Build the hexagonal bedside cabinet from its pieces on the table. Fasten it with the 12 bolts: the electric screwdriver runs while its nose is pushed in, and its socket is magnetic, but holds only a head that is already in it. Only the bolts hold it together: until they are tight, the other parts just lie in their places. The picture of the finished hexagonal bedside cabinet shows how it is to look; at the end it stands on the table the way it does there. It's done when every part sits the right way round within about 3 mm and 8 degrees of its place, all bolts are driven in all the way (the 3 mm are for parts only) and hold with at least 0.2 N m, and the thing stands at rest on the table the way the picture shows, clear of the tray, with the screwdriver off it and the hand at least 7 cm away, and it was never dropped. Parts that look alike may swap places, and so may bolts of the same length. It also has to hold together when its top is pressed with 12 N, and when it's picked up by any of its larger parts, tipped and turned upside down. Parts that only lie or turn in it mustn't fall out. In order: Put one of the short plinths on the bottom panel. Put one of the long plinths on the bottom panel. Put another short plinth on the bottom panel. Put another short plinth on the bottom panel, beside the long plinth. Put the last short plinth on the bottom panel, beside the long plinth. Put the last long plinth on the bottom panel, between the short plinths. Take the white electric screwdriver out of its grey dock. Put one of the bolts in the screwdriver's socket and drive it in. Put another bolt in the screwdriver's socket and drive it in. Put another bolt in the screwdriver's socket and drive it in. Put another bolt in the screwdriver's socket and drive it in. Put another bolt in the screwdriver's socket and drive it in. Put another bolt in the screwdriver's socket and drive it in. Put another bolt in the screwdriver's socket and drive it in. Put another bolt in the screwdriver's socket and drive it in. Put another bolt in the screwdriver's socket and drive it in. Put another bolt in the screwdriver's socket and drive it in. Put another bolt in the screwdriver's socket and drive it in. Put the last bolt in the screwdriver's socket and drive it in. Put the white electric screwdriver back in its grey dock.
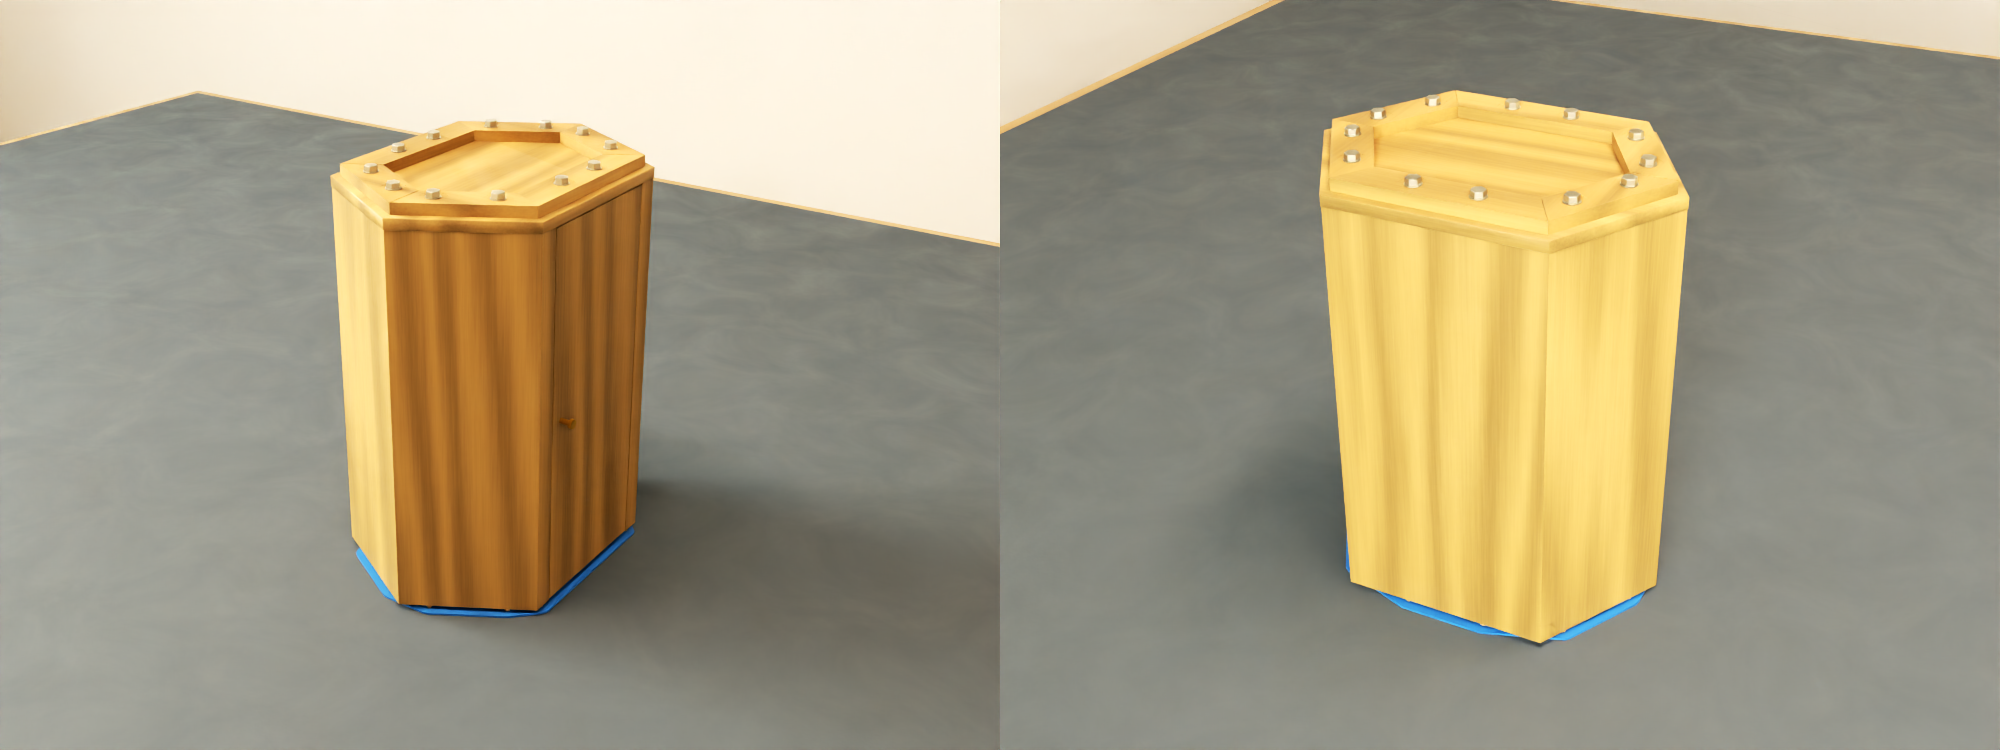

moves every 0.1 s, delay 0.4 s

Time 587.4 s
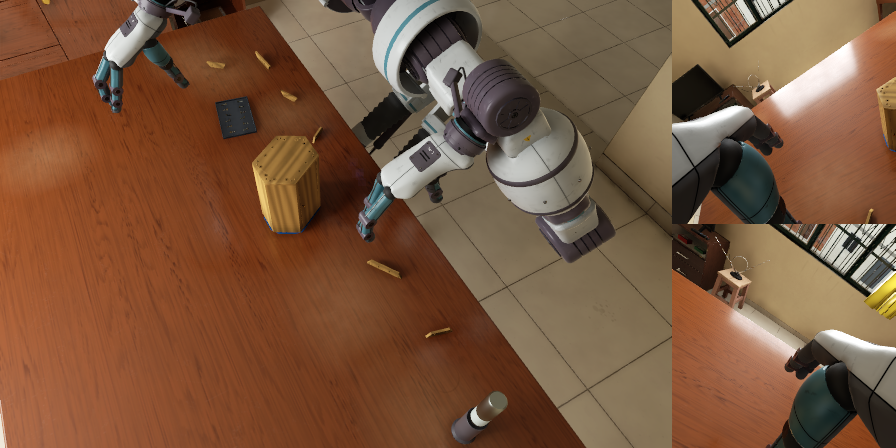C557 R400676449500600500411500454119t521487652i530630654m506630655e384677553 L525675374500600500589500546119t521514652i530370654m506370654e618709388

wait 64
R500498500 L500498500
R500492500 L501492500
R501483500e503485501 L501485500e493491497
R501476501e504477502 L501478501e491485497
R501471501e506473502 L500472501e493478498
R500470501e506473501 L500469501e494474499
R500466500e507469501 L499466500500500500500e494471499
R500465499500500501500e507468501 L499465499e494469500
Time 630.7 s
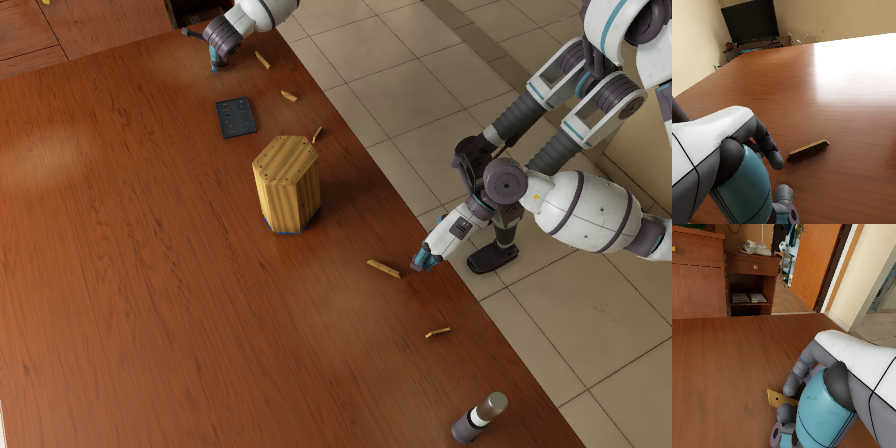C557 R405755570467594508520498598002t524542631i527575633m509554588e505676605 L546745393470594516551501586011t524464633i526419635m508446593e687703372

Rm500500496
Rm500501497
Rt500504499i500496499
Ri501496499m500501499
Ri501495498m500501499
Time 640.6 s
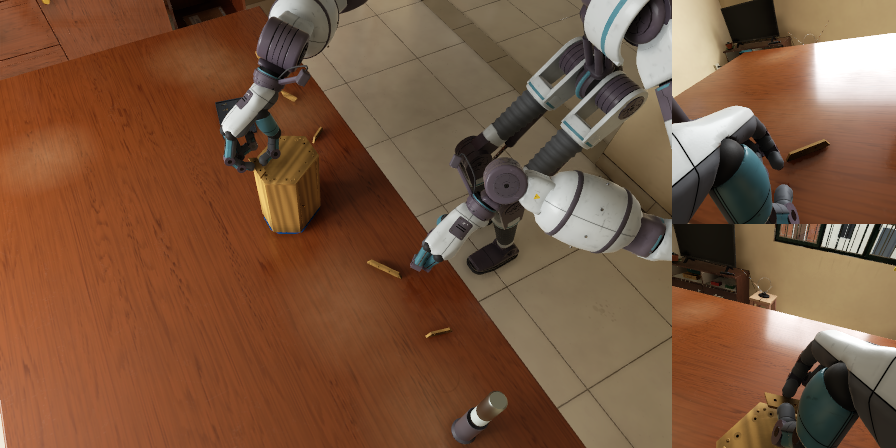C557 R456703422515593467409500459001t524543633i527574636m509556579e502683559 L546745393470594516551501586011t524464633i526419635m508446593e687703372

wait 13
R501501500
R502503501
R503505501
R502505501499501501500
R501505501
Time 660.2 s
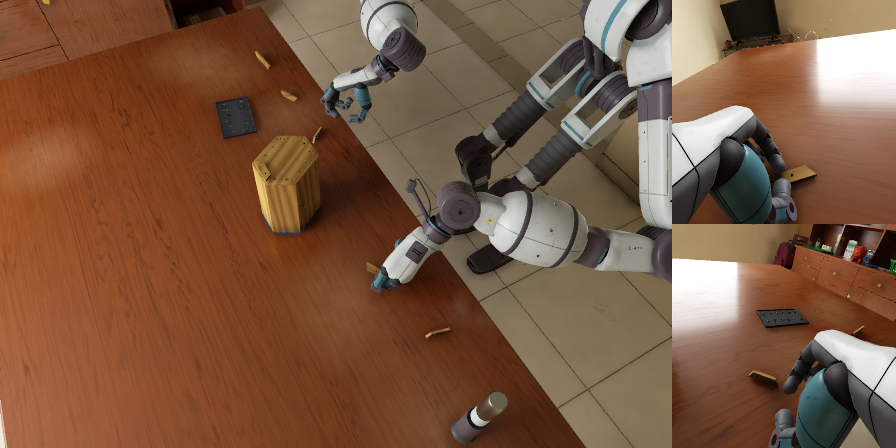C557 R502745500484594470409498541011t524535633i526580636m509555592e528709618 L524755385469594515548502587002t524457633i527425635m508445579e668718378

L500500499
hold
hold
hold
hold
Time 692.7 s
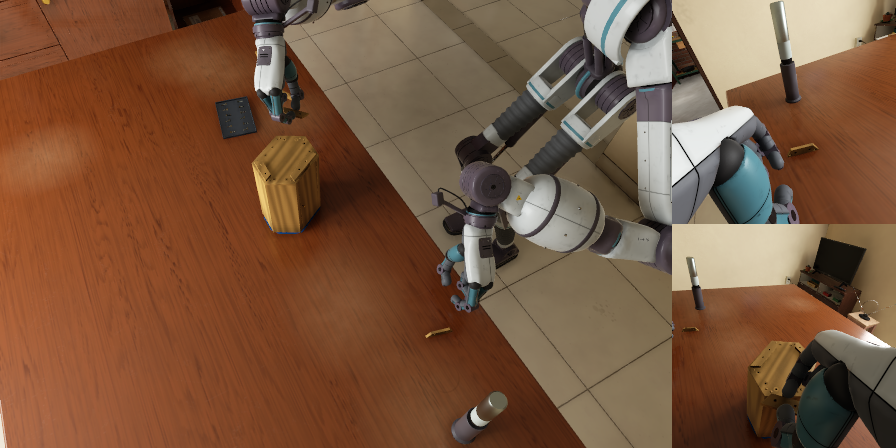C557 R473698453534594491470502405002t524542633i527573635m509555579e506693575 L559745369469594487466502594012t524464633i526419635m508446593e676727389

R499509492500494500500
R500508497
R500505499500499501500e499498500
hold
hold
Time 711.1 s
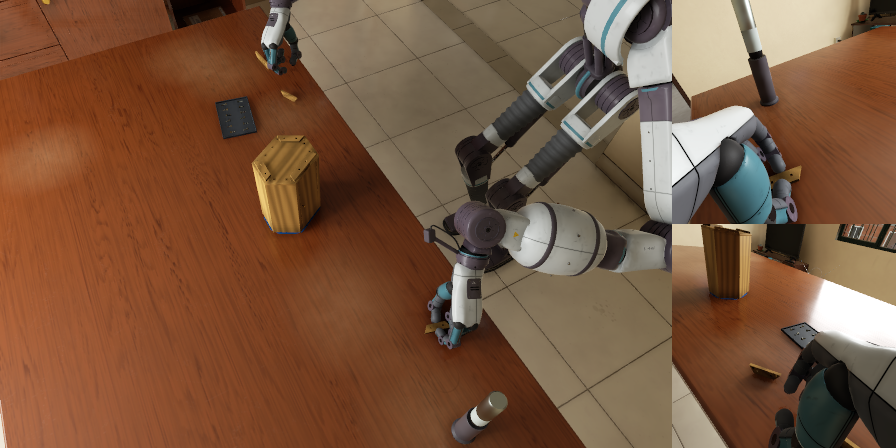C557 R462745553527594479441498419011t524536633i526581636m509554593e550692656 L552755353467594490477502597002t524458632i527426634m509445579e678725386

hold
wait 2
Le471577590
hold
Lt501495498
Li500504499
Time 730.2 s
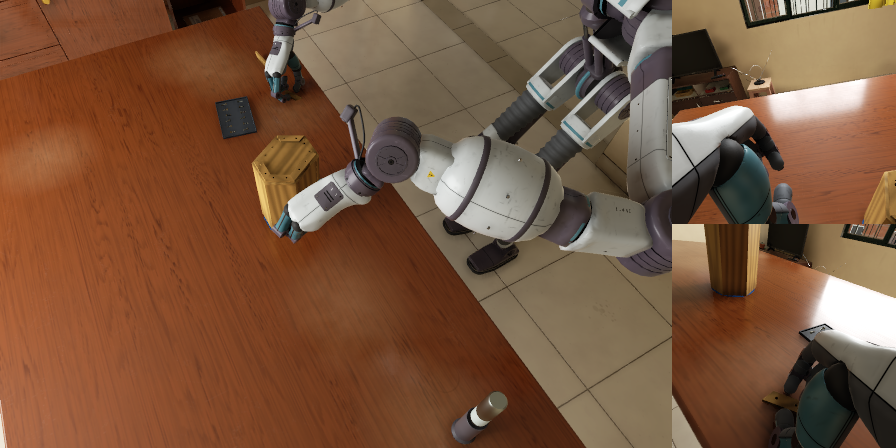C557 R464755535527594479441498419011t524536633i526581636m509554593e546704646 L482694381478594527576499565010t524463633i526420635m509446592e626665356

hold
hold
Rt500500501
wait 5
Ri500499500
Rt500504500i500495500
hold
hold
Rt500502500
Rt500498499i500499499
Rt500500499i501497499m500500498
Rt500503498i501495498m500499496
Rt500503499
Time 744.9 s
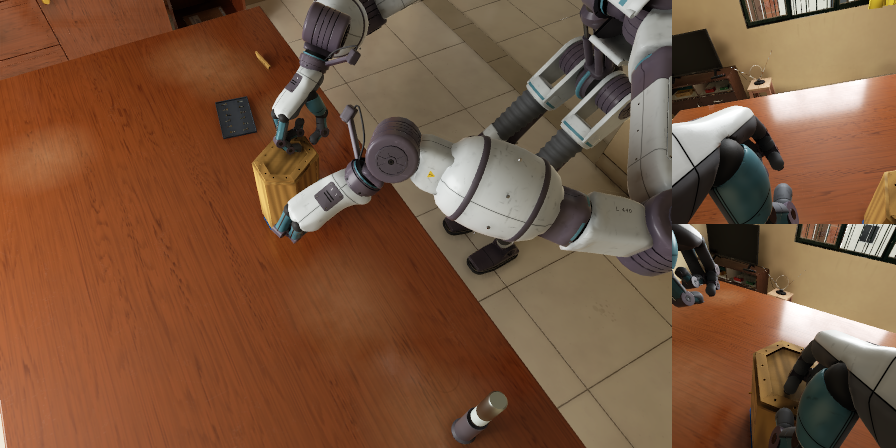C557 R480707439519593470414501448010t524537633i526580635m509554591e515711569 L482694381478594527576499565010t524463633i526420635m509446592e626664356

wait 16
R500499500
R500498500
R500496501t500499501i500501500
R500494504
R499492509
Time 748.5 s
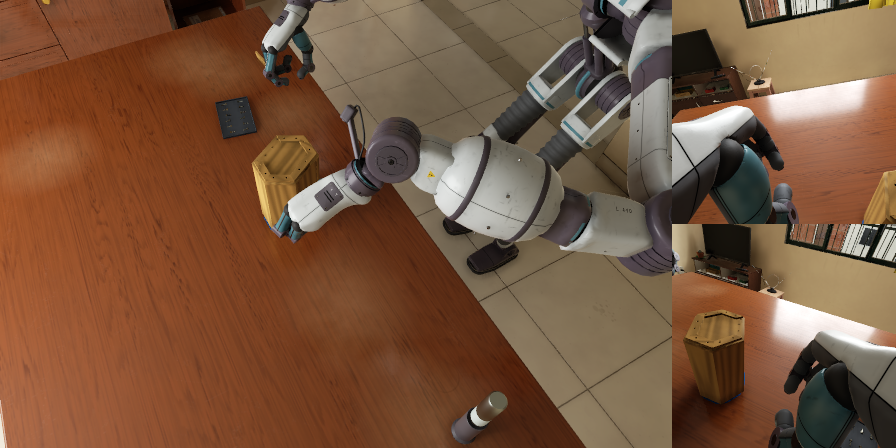C557 R471703491519593469416499446012t524535634i526580635m509554593e523706613 L482694381478594528576499565010t524463633i526420635m509446592e626664356

R488507554
R488507554500499500500
R488508554
R488509554
R488510555501499500500
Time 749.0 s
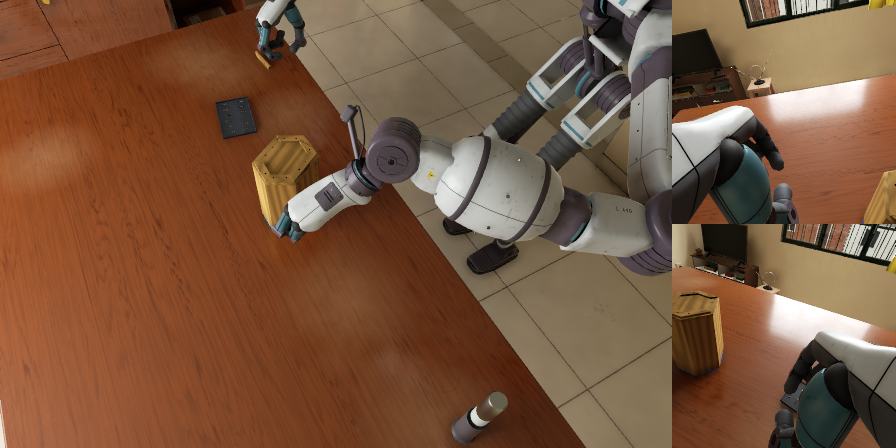C557 R465706519519594470417499445012t524535634i526580635m509554593e534699637 L482694381478594528576499565010t524463633i526420635m509446592e626664356

R489511555
R489512555
R489513554500499500500
R488514553
R488516551
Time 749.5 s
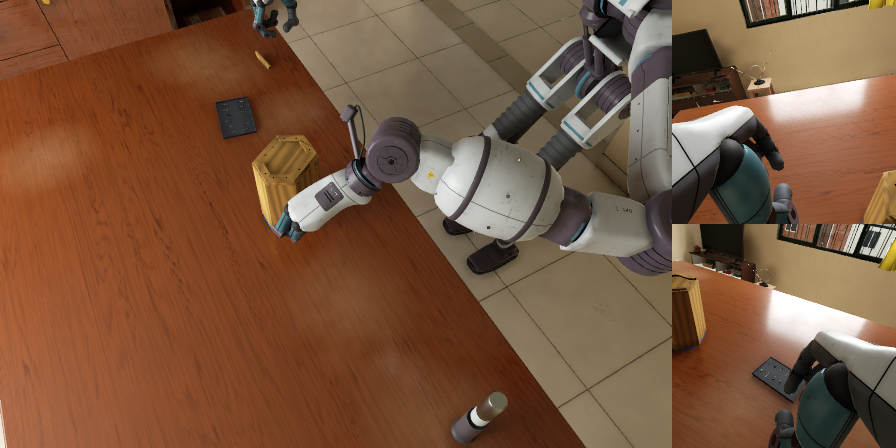C557 R458710547519594471417499444012t524535634i526580635m509554593e547689655 L482694381478594528576499565010t524463633i526420635m509446592e626664356

R488518550
R488521549500499500500
R487524547
R487529542501499500500
R487532535
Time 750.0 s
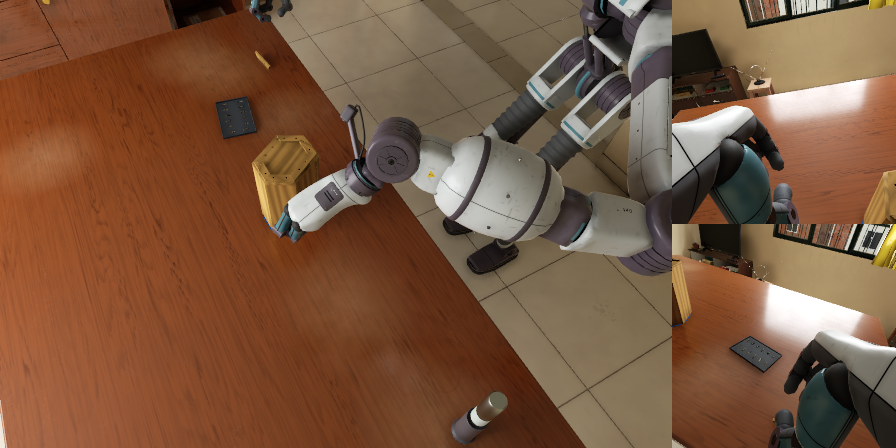C557 R452717574519594470418498443012t524535634i526580635m509554593e557680666 L482694381478594528576499565010t524463633i526420635m509446592e626664356

R488535523501499500500
R490535512
R493531502
R496525497
R498516494
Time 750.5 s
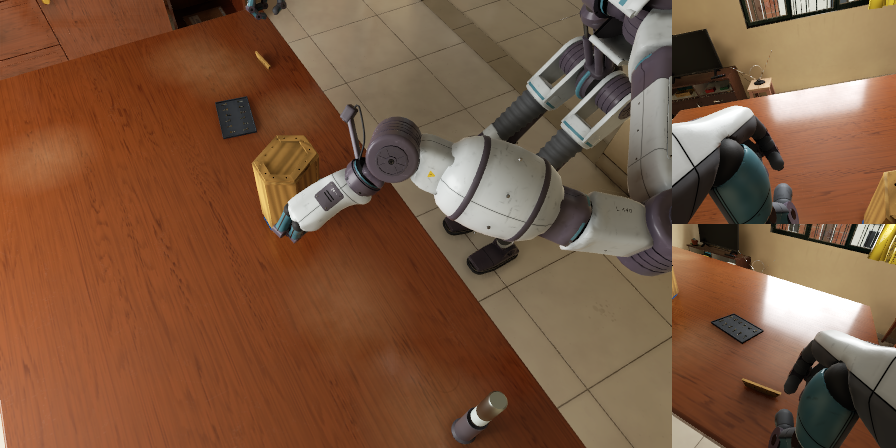C557 R446731596519594471419498442012t524535634i526580635m509554593e561684667 L482694381478594527576499565010t524463633i526420635m509446592e626664356

R500510495
R500504497
hold
hold
hold
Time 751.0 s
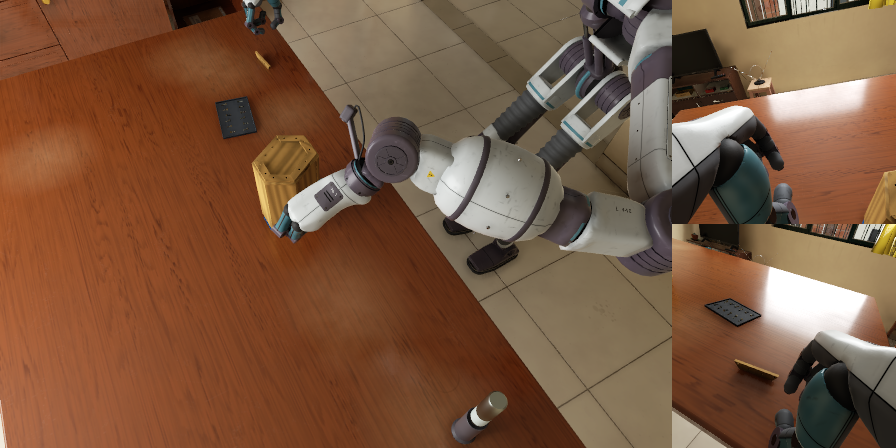C557 R443744596519594471419498441012t524535634i526580635m509554593e560692663 L482694381478594527576499565010t524463633i526420635m509446592e626664356

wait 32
R500500500500499500500
R500500499500497500500
R500500498500494500500
R499500497500490500500
R499500496500487500500
R499499495500484500500
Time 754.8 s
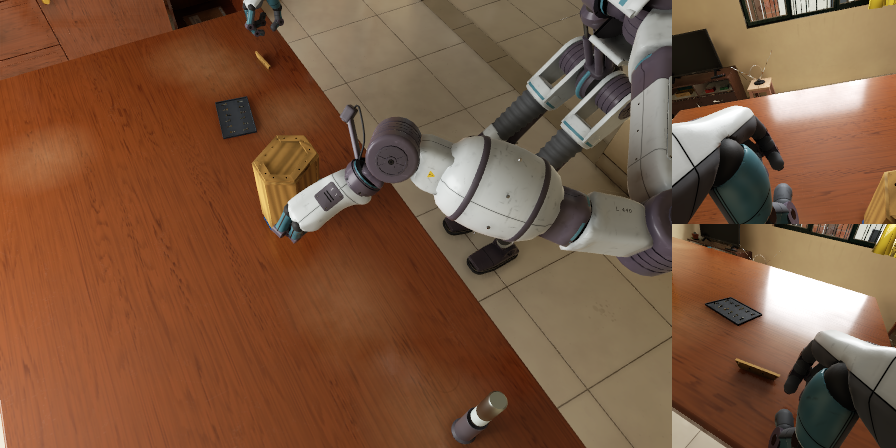C557 R443745596519594471420498440012t524535634i526580635m509554593e560693662 L482694381478594527576499565010t524463633i526420635m509446592e626664356

R499499494500481500500
R498499494500480499500
R498499493500480499500
R498499493500480500500
R498499493501480500500
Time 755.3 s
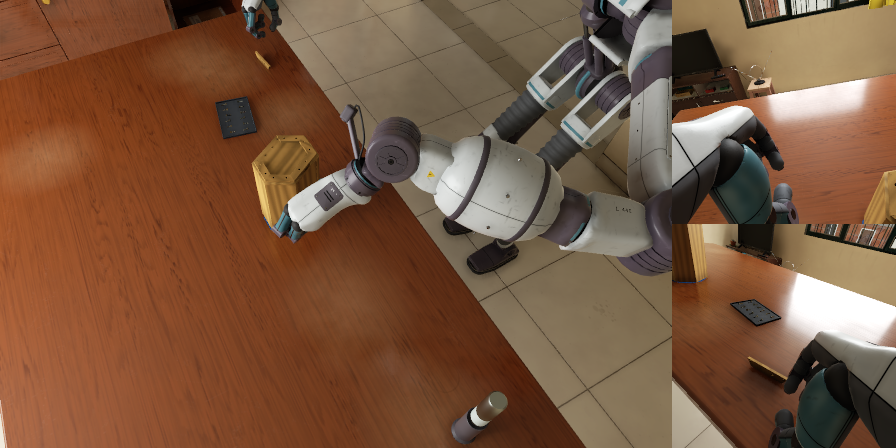C557 R443745594524594476435498424012t524535634i526581635m509554593e554695657 L482694381478594527576499565010t524463633i526420635m509446592e625664356

R498499493501480500500
R498499493501480499500
R499499493501480499500
R499499493501480499500
R499499493500480500500
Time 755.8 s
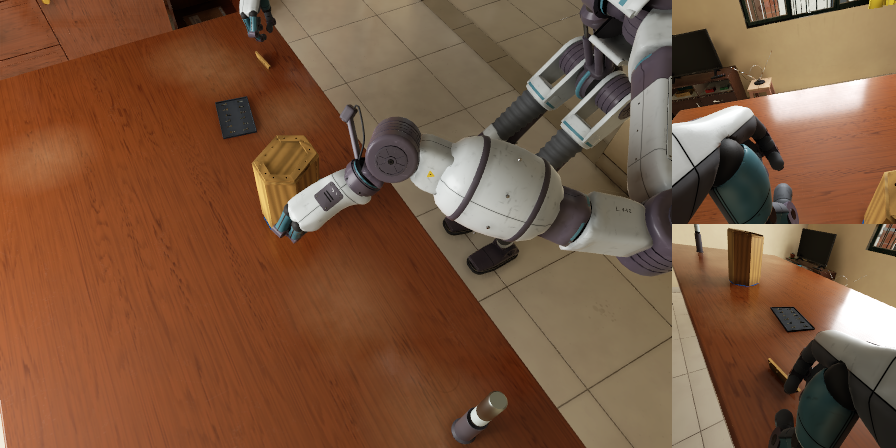C557 R442744591531594486465497406012t524535634i526581635m509554593e541697646 L482694381478594527576499565010t524463633i526420635m509446592e625664356

R499499493500480500500
R499499494501480500500
R500500493501480499500e479489479
R499500493501480500500e480483483
R499500493501480500500e480480485
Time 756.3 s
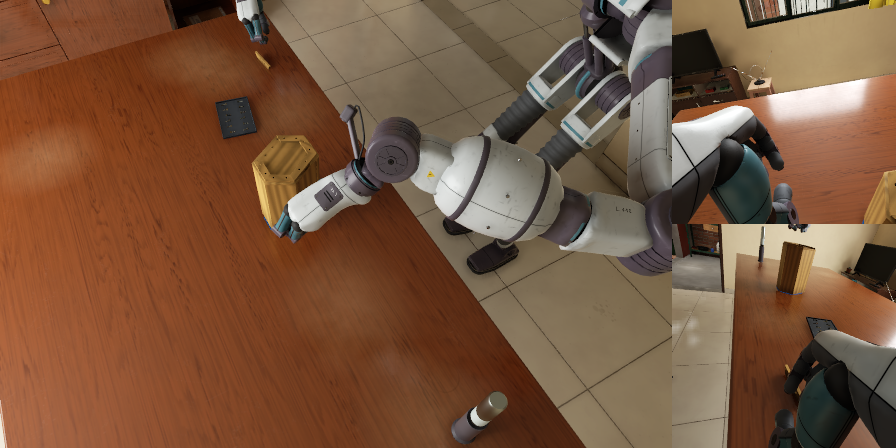C557 R442744588534594498504497400012t524535634i526581635m509554593e527696631 L482694381478594527576499565010t524463633i526420635m509446592e625664356

R499499493501480500500e481479486
R500500493501480499500e482480486
R499499494500480500500e484480486
R499499494500481500500e485481485
R500500493500481500500e486481486
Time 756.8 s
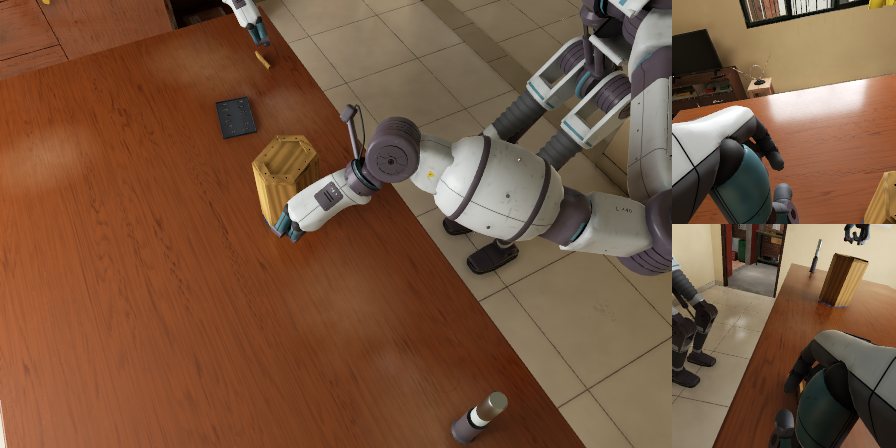C557 R442743585533594510535497407012t524535634i526581635m509554593e519690624 L482694381478594527576499565010t524463633i526420635m509446592e626664356

R501501493501480500500e487483486
R500500494501480500500e488484487
R500499494500480500500e489483487
R500500494500480500500e490482489
R500499493500480500500e490482489
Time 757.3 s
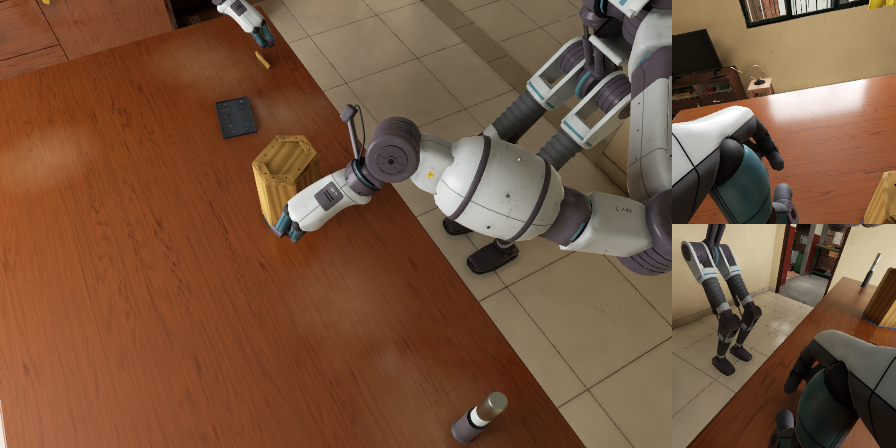C557 R442744582527594521566497425012t524535634i526581635m509554593e511680617 L482694381478594527576499565010t524463633i526420635m509446592e625664356

R501501493500481500500e492485490
R501500492500481500500e493486491
R501501493500480500500e494488491
R501502494501480500500
R500501494501480500500e496491494
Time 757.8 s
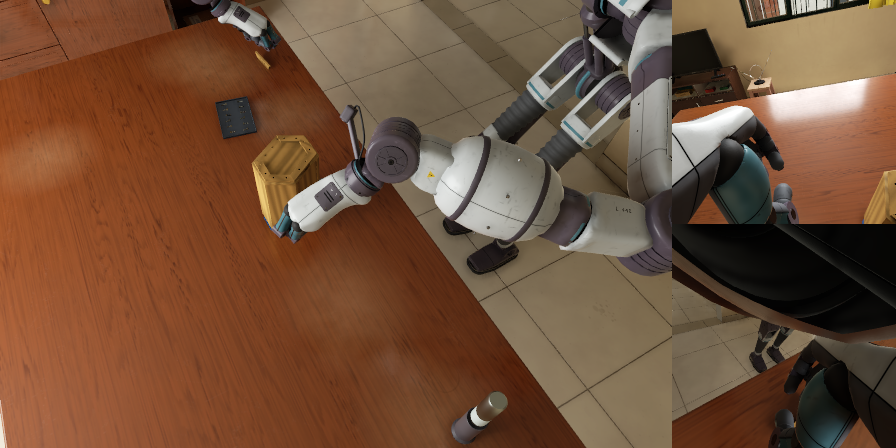C557 R441744579518594529588498453012t524535634i526581635m509554593e506671611 L482694381478594527576499565010t524463633i526420635m509446592e625664356

R501502494500480500500e495490496
R501501494500480500500e495484496
R501501495500481500500e495480496
R501502495500481500500e494477495
R501504496500480500500e495480496
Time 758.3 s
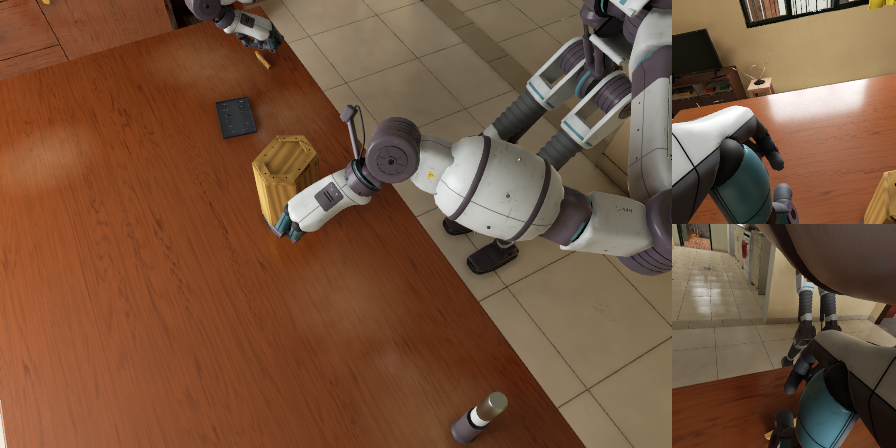C557 R441744576507594534599498486012t524535634i526581635m509554593e503666607 L482694381478594527576499565010t524463633i526420635m509446592e626664356

R500503496500480500500
R500503497500481500500
R501505498500481500500e500494502
R501506499500481500500
R501506498500484500500
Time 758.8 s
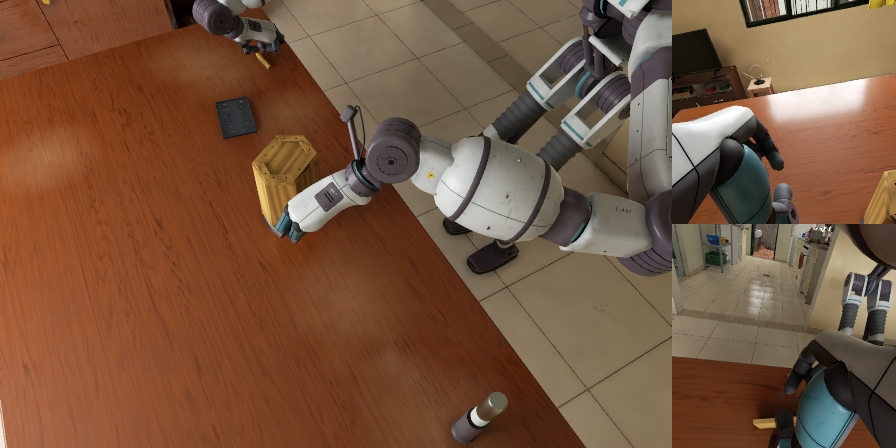C557 R441746574494594534598498522012t524535634i526581635m509554593e501656605 L482694381478594527576499565010t524463633i526420635m509446592e626665356

R502506498500488500500
R501504499500492500500
R500504500500495500500
R500506500
R501507500
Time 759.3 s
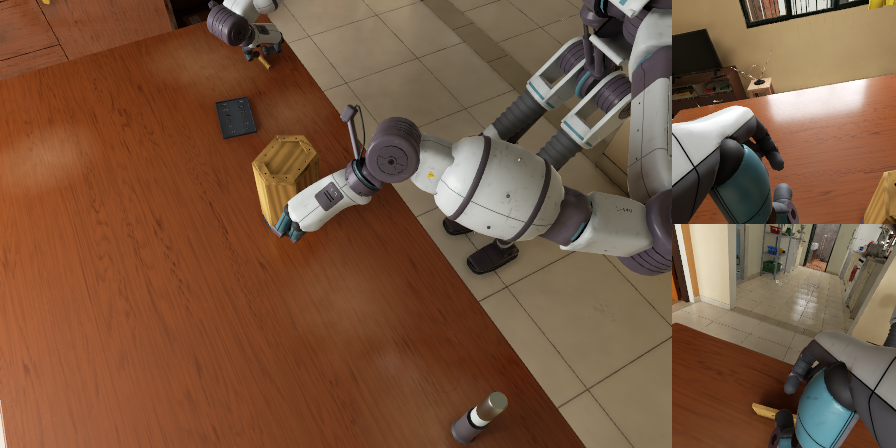C557 R441748573485594530586498551012t524535634i526581635m509554593e501653606 L482694381478594527576499565010t524463633i526420635m509446592e626664356

R502509502
R504509503
R506507504
R506503504
R504502503
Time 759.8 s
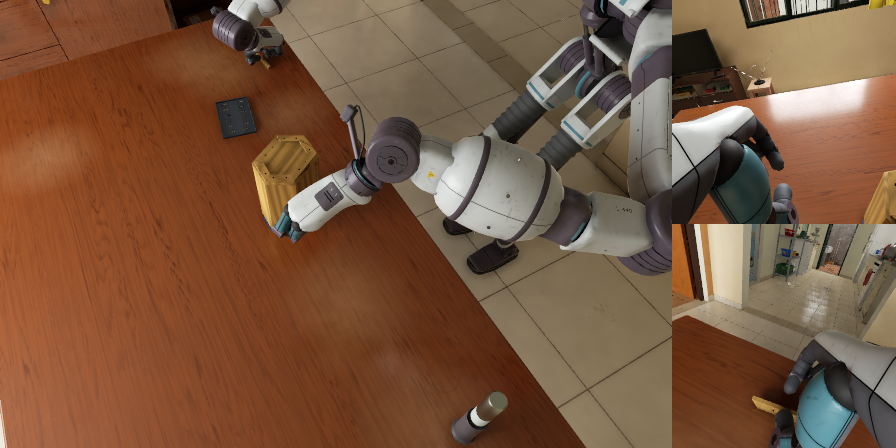C557 R441751573483594529583498556012t524535634i526581635m509554593e501654607 L482694381478594527576499565010t524463633i526420635m509446592e626664356

R502502502
R500503500
R498503499
R498503498
R499502499
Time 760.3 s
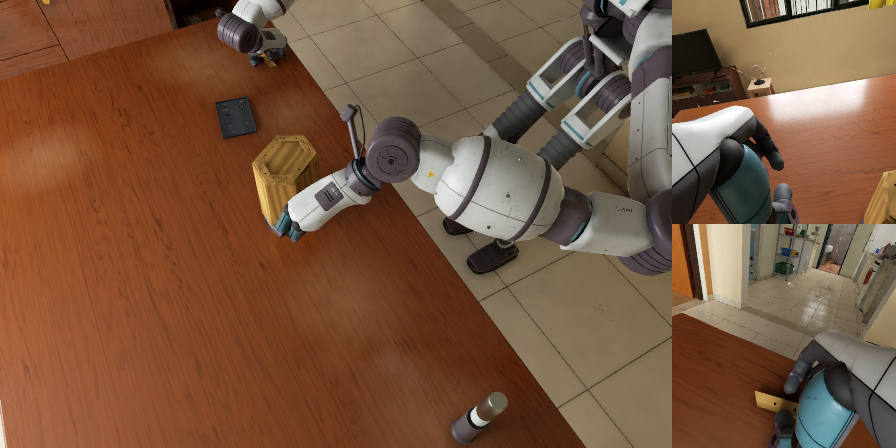C557 R444754575482594529583498556012t524535634i526581635m509554593e502655609 L482694381478594527576499565010t524463633i526420635m509446592e626664356

hold
hold
hold
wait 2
Rt500501499
hold
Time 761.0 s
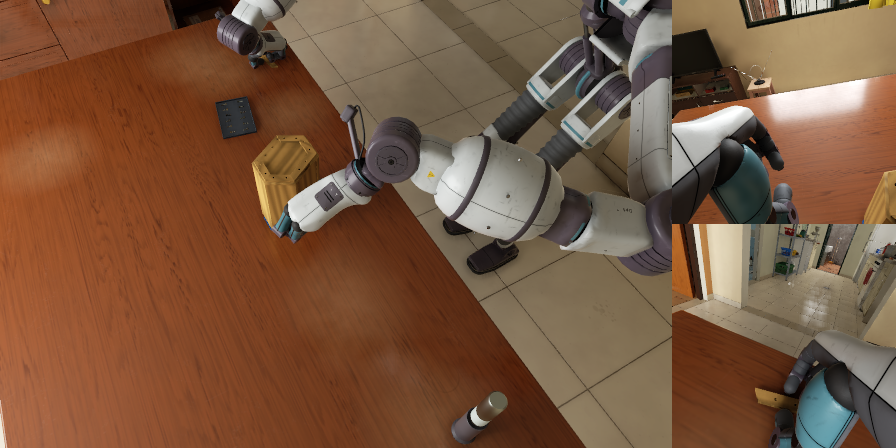C557 R443755574483594529583498556011t524536633i526581635m509554593e502656608 L482694381478594527576499565010t524463633i526420635m509446592e626664356

hold
hold
hold
Rt500500501
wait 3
Rt500499500
R500501500t500502500i500498500
Rt500504500i500495500
hold
Rt500499500i500499500
Rt500501499i500498499m500500499
Rt500503498i501496498m500499496
Rt500504498i501495498
Rt500504499m500500496
Ri500497499m500500496
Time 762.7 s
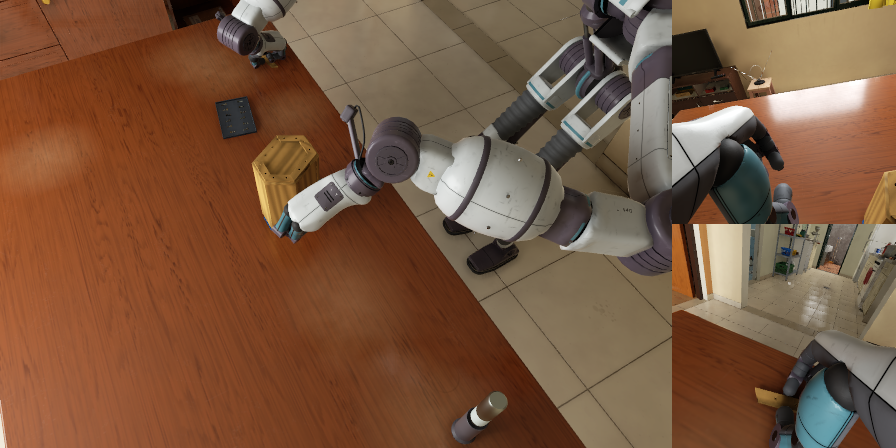C557 R443755574483594529583498556006t524539633i526576635m509554593e502656608 L482694381478594527576499565010t524463633i526420635m509446592e626664356

R500501500t500504499m500500496
Rm500500496
Ri501496499m500500496
Rm500500496
Rm500500497
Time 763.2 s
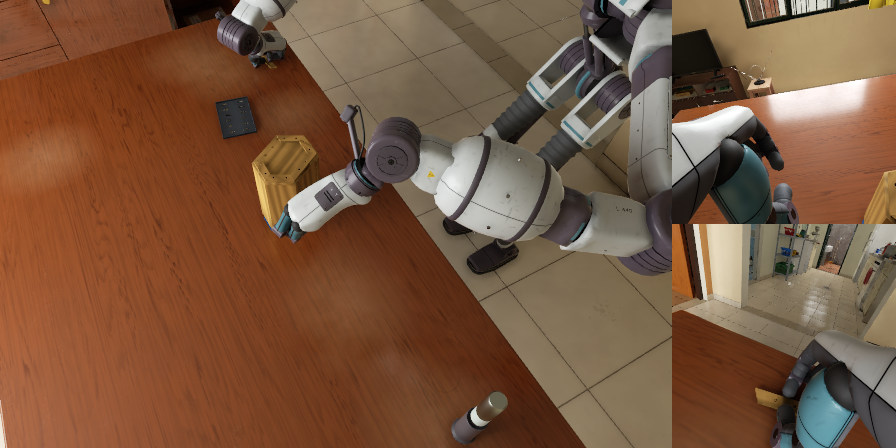C557 R443755574483594529583498556002t524541632i527573634m509554586e502656608 L482694381478594527576499565010t524463633i526420635m509446592e626664356

Rt500505499m500501497
Ri500496499
Rm500502498
Rm500501499
Ri501495498
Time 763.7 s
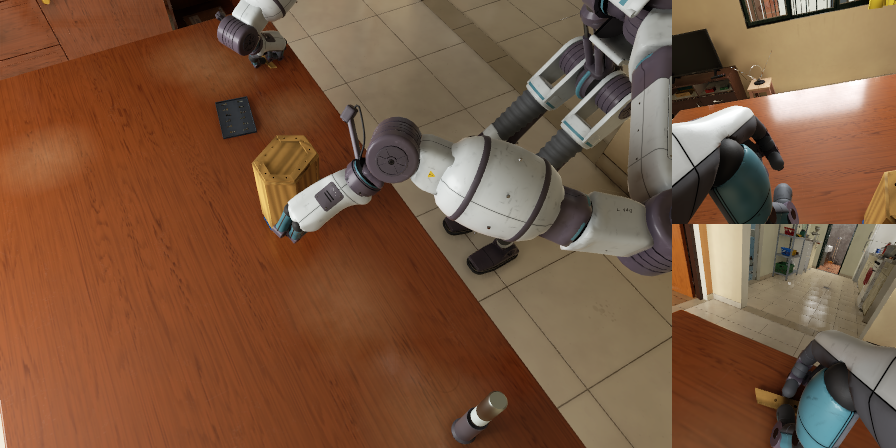C557 R443755574483594529583498556002t524541632i527573634m509554581e502656608 L482694381478594527576499565010t524463633i526420635m509446592e626664356

hold
hold
Re517557516
hold
hold
R499501505
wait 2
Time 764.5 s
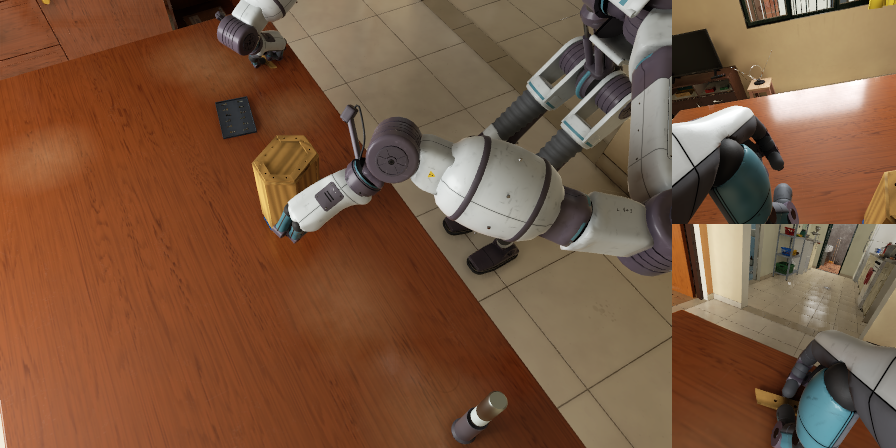C557 R443755573482594528582498557002t524542633i527573635m509556578e503660609 L482694381478594527576499565010t524463633i526420635m509446592e626664356

hold
hold
hold
hold
hold
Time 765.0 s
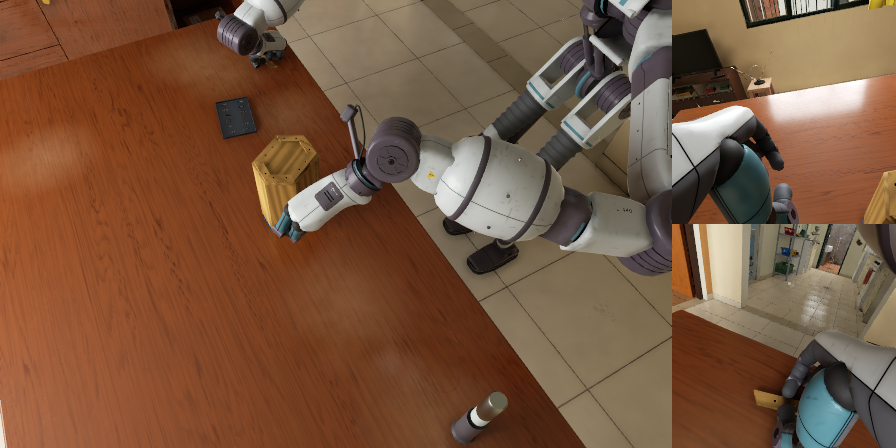C557 R443755574483594529583498556002t524542633i527573635m509556578e506670612 L482694381478594527576499565010t524463633i526420635m509446592e626664356

hold
R500500500
R500498500e499495500
R500494500501501502500t501504498
R500489499502502504500e498488502
R501485498503505506500e497484502
R501481495504508509500e496480500
